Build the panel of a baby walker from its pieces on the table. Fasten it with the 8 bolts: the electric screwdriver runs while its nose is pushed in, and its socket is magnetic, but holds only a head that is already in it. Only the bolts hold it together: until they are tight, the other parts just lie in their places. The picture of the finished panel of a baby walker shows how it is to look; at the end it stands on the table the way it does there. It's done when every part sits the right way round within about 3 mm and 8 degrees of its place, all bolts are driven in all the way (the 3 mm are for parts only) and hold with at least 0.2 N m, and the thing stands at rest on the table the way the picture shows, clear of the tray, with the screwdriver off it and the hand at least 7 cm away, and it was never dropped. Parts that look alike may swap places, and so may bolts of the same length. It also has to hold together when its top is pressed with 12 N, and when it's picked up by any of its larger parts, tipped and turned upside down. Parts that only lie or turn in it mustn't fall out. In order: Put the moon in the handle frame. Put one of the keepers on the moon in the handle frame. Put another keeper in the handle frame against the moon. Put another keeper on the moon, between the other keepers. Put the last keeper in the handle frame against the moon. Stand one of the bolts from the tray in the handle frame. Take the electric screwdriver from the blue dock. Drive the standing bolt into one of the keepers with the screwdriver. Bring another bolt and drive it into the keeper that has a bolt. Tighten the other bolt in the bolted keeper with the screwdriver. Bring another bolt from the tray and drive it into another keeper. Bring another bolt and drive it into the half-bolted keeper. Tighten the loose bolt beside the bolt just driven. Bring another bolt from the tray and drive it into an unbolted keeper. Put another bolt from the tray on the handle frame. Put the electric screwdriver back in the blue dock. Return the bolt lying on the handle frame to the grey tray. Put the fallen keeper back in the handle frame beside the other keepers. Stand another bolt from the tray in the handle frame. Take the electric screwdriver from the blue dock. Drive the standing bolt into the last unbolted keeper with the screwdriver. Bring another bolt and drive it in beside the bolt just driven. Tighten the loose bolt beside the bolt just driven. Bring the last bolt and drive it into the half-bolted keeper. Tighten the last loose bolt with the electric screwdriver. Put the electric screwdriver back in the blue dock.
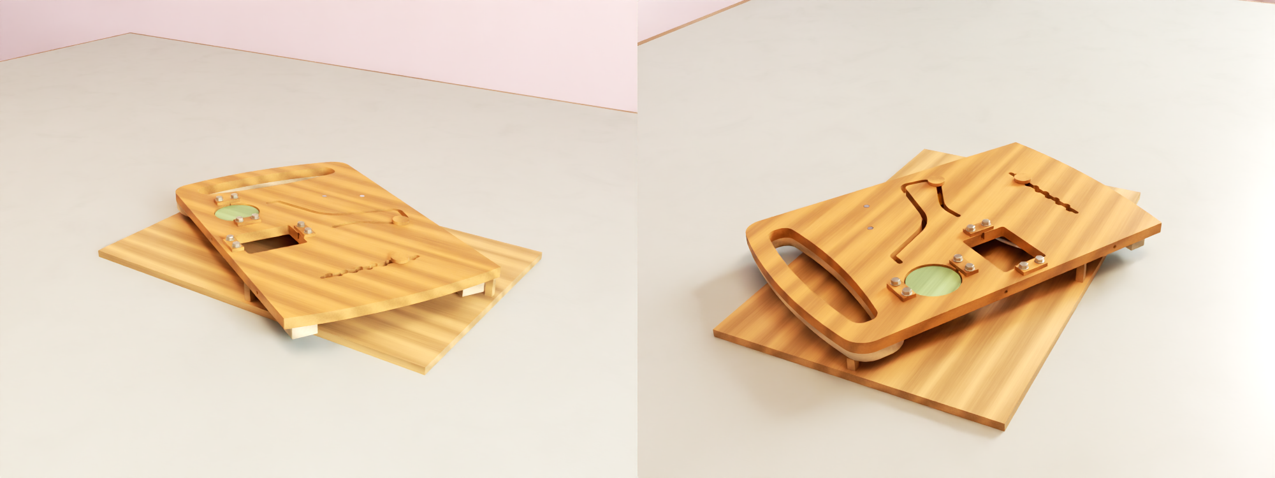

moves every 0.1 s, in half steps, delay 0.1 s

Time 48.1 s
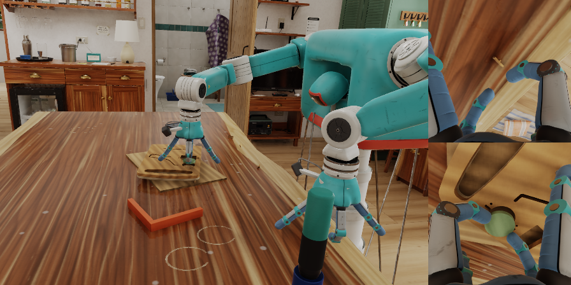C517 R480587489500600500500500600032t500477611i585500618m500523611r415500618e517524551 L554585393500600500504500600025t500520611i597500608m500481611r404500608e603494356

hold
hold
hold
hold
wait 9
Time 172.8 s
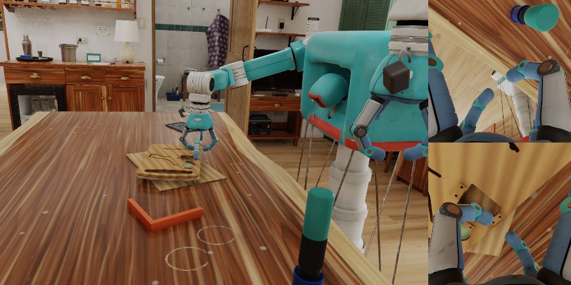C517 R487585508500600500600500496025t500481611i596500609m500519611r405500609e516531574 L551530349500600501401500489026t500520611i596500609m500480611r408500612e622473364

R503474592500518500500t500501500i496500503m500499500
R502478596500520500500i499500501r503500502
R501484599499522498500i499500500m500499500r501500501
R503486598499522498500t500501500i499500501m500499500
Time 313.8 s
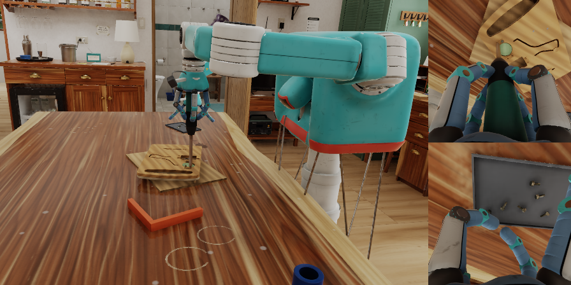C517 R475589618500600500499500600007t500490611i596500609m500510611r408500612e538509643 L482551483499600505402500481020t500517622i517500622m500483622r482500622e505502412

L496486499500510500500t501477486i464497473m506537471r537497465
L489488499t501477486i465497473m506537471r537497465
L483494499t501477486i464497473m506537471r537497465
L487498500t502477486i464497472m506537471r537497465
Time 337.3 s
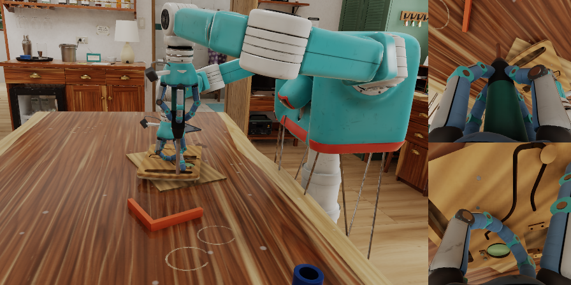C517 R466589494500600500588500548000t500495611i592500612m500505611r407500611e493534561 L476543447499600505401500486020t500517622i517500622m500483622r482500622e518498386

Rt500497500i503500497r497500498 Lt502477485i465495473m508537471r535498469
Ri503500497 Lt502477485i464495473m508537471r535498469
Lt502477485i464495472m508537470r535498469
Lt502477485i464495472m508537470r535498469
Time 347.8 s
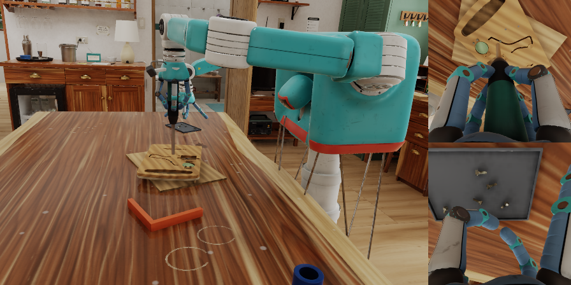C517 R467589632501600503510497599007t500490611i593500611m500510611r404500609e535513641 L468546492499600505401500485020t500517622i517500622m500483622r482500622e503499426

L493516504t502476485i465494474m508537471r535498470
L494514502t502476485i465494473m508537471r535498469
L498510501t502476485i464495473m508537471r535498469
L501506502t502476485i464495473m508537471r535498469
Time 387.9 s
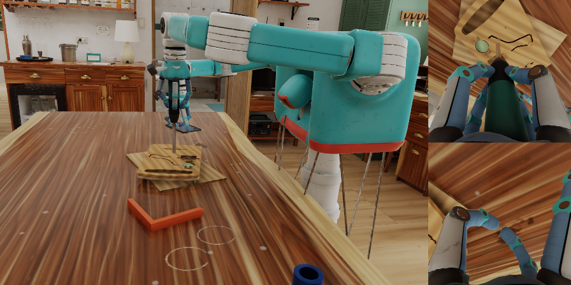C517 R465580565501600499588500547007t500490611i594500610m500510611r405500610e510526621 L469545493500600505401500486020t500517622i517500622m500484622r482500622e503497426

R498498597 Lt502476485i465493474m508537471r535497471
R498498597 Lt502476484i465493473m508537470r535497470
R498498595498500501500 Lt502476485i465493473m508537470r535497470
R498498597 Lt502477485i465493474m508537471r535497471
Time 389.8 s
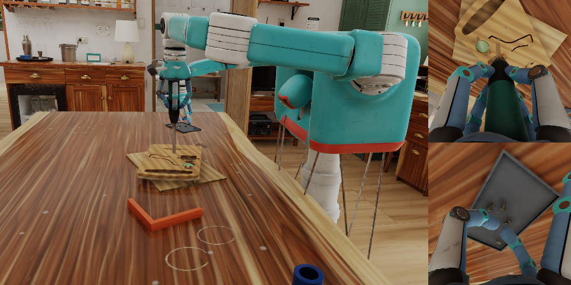C517 R463589621502600497589500546007t500490611i594500610m500510611r405500610e531518639 L469545492499600505401500486020t500517622i517500622m500484622r482500622e503497426

Lt502476485i465493473m508537470r535497470
Lt502476485i465493473m508537470r535497470
Lt502476485i465493474m508537471r535497471
Lt502477485i465493474m508537471r535497471
Lt502477485i465493473m508537471r535497471
Lt502476485i465493473m508537470r535497470
Lt502476485i465493473m508537470r535497470
Lt502476485i465493474m508537471r535497471
Lt502477485i465493474m508537471r535497471
Lt502477485i465493473m508537471r535497471
Lt502476485i465493473m508537470r535497470
Lt502476485i465493473m508537470r535497470
Lt502477485i465493474m508537471r535497471
Lt502477485i465493474m508537471r535497471
Lt502476485i465493473m508537471r535497471
Lt502476485i465493473m508537470r535497470
Lt502477485i465493473m508537470r535497470
Lt502477485i465493474m508537471r535497471
Lt502476485i465493474m508537471r535497471
Lt502476485i465493473m508537470r535497470
L500498500t502477485i465493473m508537471r535497471
L497502499t502477485i465493473m508537471r535497471
L496510499t502477484i465493473m508537470r535497470
L495516497t502476485i465493473m508537470r535497470
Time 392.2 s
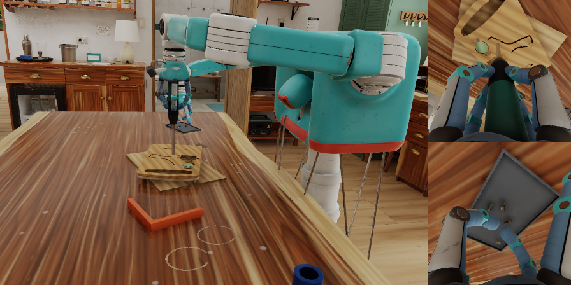C517 R463589621502600497589500546007t500490611i594500610m500510611r405500610e531518639 L468546492499600505401500486020t500517622i517500622m500484622r482500622e503498426

L497518499t502477485i465493473m508537470r535497470
L498514501t502477485i465493474m508537471r535497471
L500508500t502477485i465493474m508537471r535497471
L502504499t502477485i465493473m508537470r535497470
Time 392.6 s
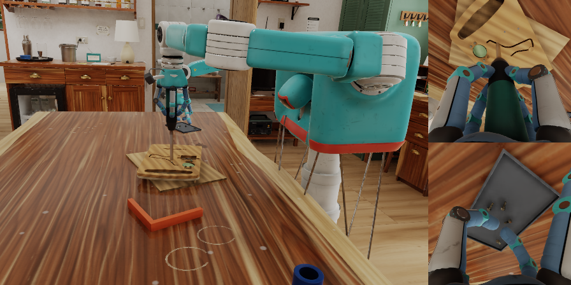C517 R463589621502600497589500546007t500490611i594500610m500510611r405500610e531518639 L467551492500600505401500486020t500517622i517500622m500484622r482500622e503500426

L502500499t502477485i465493473m508537470r535497470
L502500499t502477485i465493473m508537470r535497470
L502502499t502477485i465493474m508537471r535497471
L502504499t502477485i466492475m508537471r535497471
L502506499t502477485i466492475m508537471r535497471
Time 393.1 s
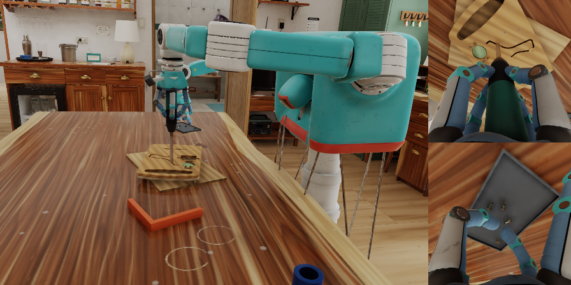C517 R463589621502600497589500546007t500490611i594500610m500510611r405500610e531518639 L467552492499600505401500486020t500517622i517500622m500484622r482500622e503501426

L502508499t502477485i465492474m508537471r535497471
Lt502477485i465492474m508537471r535497471
L502506499t502477485i465492474m508537471r535497471
Lt502477485i466492475m508536471r535497471
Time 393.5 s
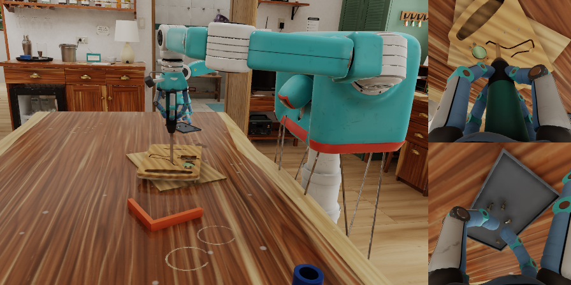C517 R463589621502600497589500546007t500490611i594500610m500510611r405500610e531518639 L467553492499600505401500486020t500517622i517500622m500484622r482500622e503502426

Lt502477485i466492475m508536471r535497471
Lt502477485i466492474m508537470r535497470
Lt502477485i465492474m508537470r535497470
Lt502477485i466492475m508536471r535497471
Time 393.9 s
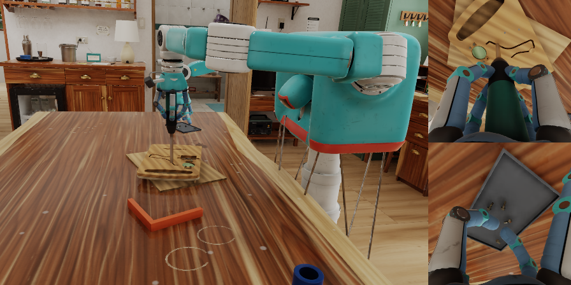C517 R463589621502600497589500546007t500490611i594500610m500510611r405500610e531518639 L467553492499600505401500486020t500517622i517500622m500484622r482500622e503502426

Lt502477485i466492475m508536471r535497470
Lt502477485i466492475m508536471r535497471
Lt502477485i466492475m508537471r535497471
Lt502477485i466492475m508537471r535497471
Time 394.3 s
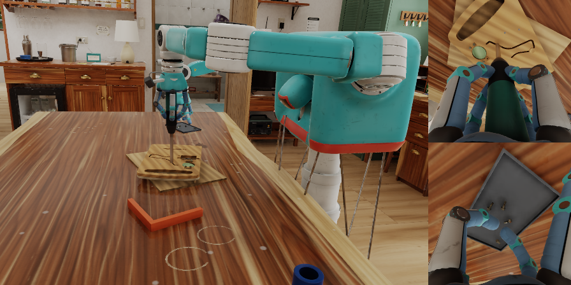C517 R463589621502600497589500546007t500490611i594500610m500510611r405500610e531518639 L467553492499600505401500486020t500517622i517500622m500484622r482500622e503502426

Lt502477485i466492475m508537471r535497471
L502492499t502477485i466492475m508536471r535497471
L502476499t502477485i466492475m508536471r535497471
L514466504t502477485i464493472m508537470r535497470
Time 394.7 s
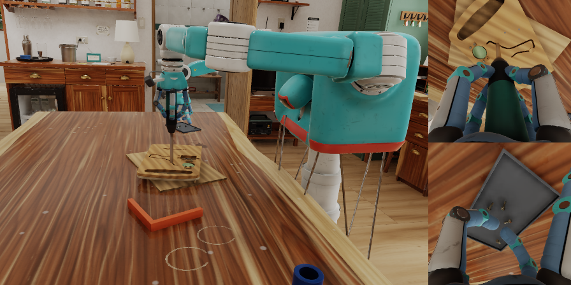C517 R463589621502600497589500546007t500490611i594500610m500510611r405500610e531518639 L467552492500600505401500486020t500517622i517500622m500484622r482500622e503501426

L533460510t502477485i464493472m508537470r535497470
L549470513t502477486i465493474m508537471r535497471
L553484514t502477485i466492474m508536471r535497470
L539498510t502477485i465493474m508537471r535497471
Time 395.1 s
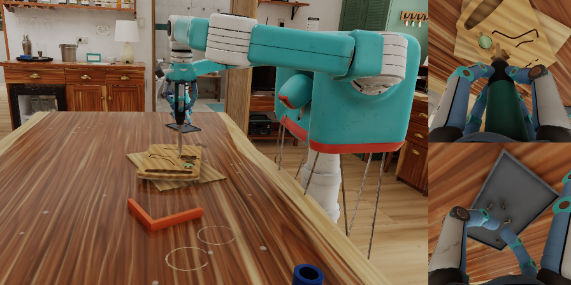C517 R463589621502600497589500546007t500490611i594500610m500510611r405500610e531518639 L474547494499600505401500486020t500517622i517500622m500484622r482500622e503498425

L520504504t502477485i465493473m508537470r535497470
L509506501t502477485i465493473m508537470r535497470
R502496499 L503502501t502477485i465493473m508537470r535497470
L501500502t502477485i465493474m508536471r535497471
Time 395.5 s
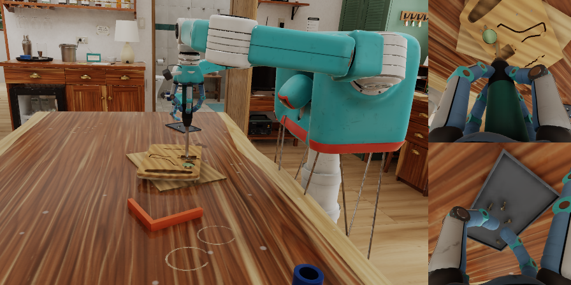C517 R463589621502600497589500546007t500490611i594500610m500510611r405500610e531518639 L478548495499600505401500486020t500517622i517500622m500484622r482500622e503498424

Lt502477485i465493474m508536471r535497471
L502496499t502477485i465493473m508537470r535497470
Lt502477485i465493473m508537470r535497470
Lt502477485i465493473m508537470r535497470
Lt502477485i465493474m508536471r535497471
Lt502477485i465493474m508536471r535497471
Lt502477485i465493473m508537470r535497470
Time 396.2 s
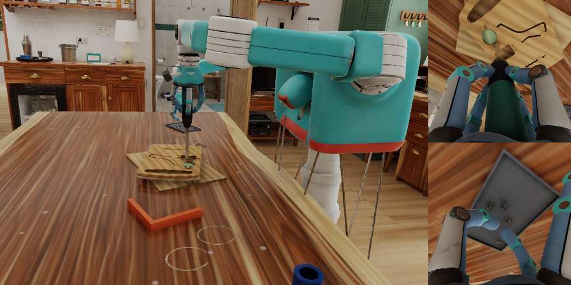C517 R463589621502600497589500546007t500490611i594500610m500510611r405500610e531518639 L478549495500600505401500486020t500517622i517500622m500484622r482500622e503499425

Lt502477485i465493473m508537470r535497470
Lt502477485i465493473m508537470r535497470
Lt502477486i465493474m508536471r535497471
Lt502477486i465493474m508536471r535497471
Lt502477485i465493473m508537470r535497470
Lt502477485i465493473m508537470r535497470
Lt502477485i465493473m508537470r535497470
Lt502477486i465493474m508536471r535497471
Lt502477486i465493474m508536471r535497471
Lt502477485i465493473m508537470r535497470
Lt502477485i465493473m508537470r535497470
Lt502477485i465493473m508537470r535497470
Lt502477486i465493474m508536471r535497471
Lt502477486i465493474m508536471r535497471
Lt502477485i465493473m508537470r535497470
Lt502477485i465493473m508537470r535497470
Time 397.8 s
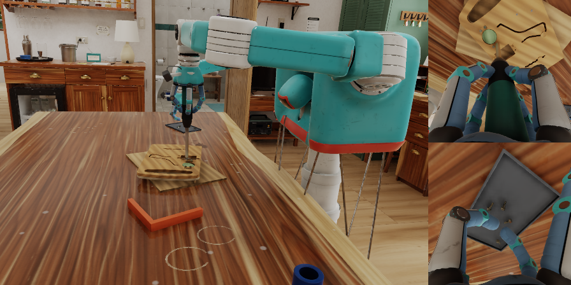C517 R463589621502600497589500546007t500490611i594500610m500510611r405500610e531518639 L478549495499600505401500486020t500518622i517500622m500484622r482500622e503499425

Lt502477485i465493473m508537470r535497470
Lt502477486i465493474m508536471r535497471
Lt502477486i465493474m508536471r535497471
Lt502477485i465493473m508537470r535497470
Lt502477485i465493473m508537470r535497470
Lt502477485i465493473m508537470r535497470
Lt502477486i465493474m508536471r535497471
Lt502477486i465493474m508536471r535497471
Lt502477485i465493473m508537470r535497470
Lt502477485i465493473m508537470r535497470
Lt502477485i465493473m508537470r535497470
L503498501t502477486i465493474m508536471r535497471
L503500501t502477486i465493474m508536471r535497471
L502500499t502477485i465493473m508537470r535497470
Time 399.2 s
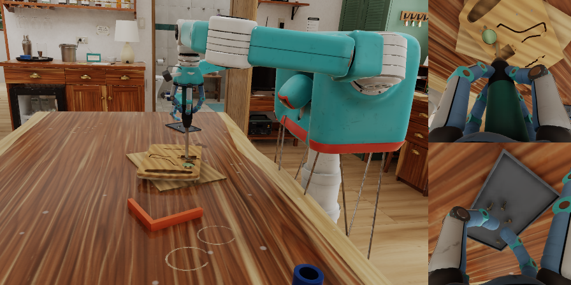C517 R463589621502600497589500546007t500490611i594500610m500510611r405500610e531518639 L478549495499600505401500486020t500518622i517500622m500484622r482500622e503499425

L500498500t502477485i465493473m508537470r535497470
L502498499t502477485i465493473m508537470r535497470
L502496499t502477486i465493474m508536471r535497471
Lt502477486i465493474m508536471r535497471
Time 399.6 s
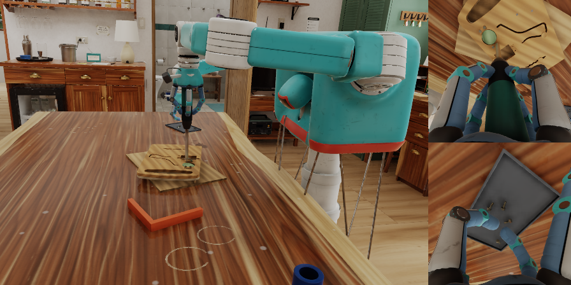C517 R463589621502600497589500546007t500490611i594500610m500510611r405500610e531518639 L478550495500600505401500486020t500518622i517500622m500484622r482500622e503500425

Lt502477485i465493473m508537470r535497470
Lt502477485i465493473m508537470r535497471
Lt502477485i465493473m508537470r535497470
Lt502477485i465493473m508537470r535497470
Lt502477485i465493473m508537470r535497470
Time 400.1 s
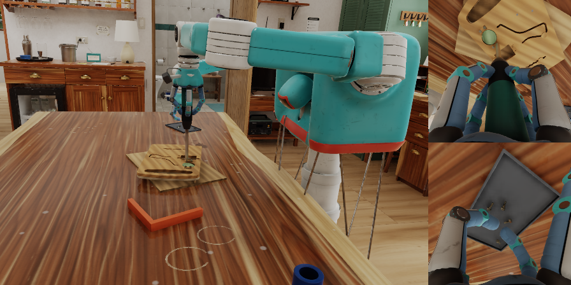C517 R463589621502600497589500546007t500490611i594500610m500510611r405500610e531518639 L478550495500600505401500486020t500518622i517500622m500484622r482500622e503500425

Lt502477485i465493473m508536470r535497470
L503496501t502477485i465493473m508536470r535497470
L503498501t502477485i465493473m508537470r535497470
L503500501t502477486i465493474m508537471r535497471
L502500499t502477485i465493473m508536471r535497470
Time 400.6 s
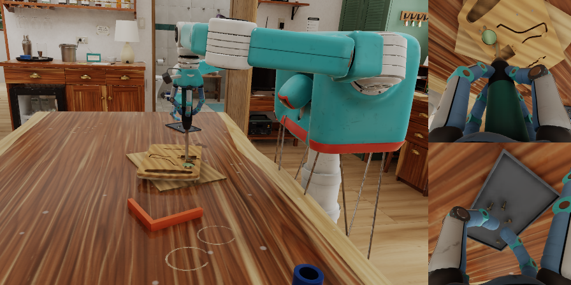C517 R463589621502600497589500546007t500490611i594500610m500510611r405500610e531518639 L478551495500600505401500486020t500518622i517500622m500484622r482500622e503500425

Lt502477485i465493473m508536471r535497470
L501498497t502477486i465493474m508537471r535497471
L502500493t502477485i465493473m508537470r535497470
L502498493t502477485i465493473m508536471r535497471
